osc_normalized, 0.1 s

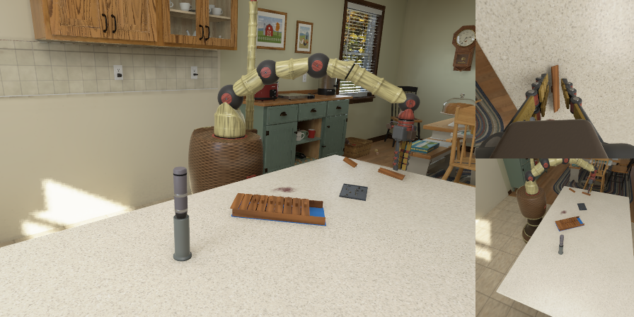R 718 421 61, 0 0 -100, -26 -97 0, 28. Base. Camera 1307 -1064 474, -72 64 -27, 66 75 2

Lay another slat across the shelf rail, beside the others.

[0.003, 0.003, -0.011, 0.000, 0.000, 0.000, 0.57, 0.000, 0.000, 0.000]
